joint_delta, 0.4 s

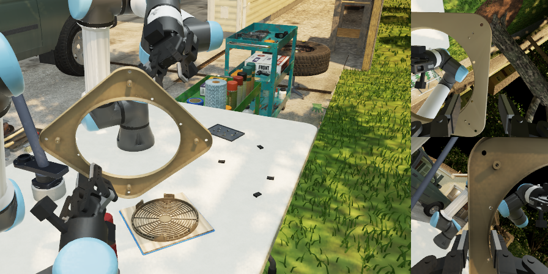R joints -24 26 96 7 58 126, 431 -298 335, -49 80 35, 76 20 62, 28. L joints 33 12 88 164 66 -49, 535 -163 503, 46 -79 -40, 81 20 55, 49. Camera 871 -792 732, -35 83 -44, 92 39 1

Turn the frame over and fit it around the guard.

R495483532485499518491 L507525484518504503500
